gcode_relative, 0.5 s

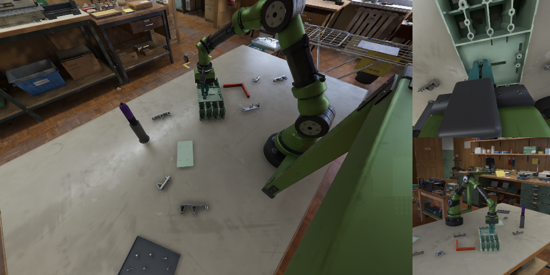R 481 10 73, 0 0 -100, -64 -77 0, 10. Camera 31 449 536, 41 -41 -81, -71 -71 0

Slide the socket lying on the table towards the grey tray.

G91 G1 X-19.6 Y25.0 Z0.0 A0.0 B0.0 C0.0 S0.1
